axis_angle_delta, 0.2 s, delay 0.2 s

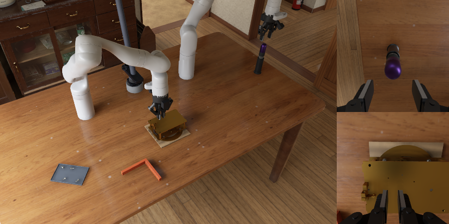R 388 -53 126, 0 0 -100, -1 100 0, 14. L 269 730 257, 0 0 -100, 0 -100 0, 55. Camera 1343 -610 1194, -61 39 -69, 53 85 0

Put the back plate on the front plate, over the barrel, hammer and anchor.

right position: 0.0 0.5 0.0; rotation: -0.39 -0.70 0.60 0.2
left position: 0.0 0.0 0.0; rotation: -0.77 -0.46 0.45 0.1
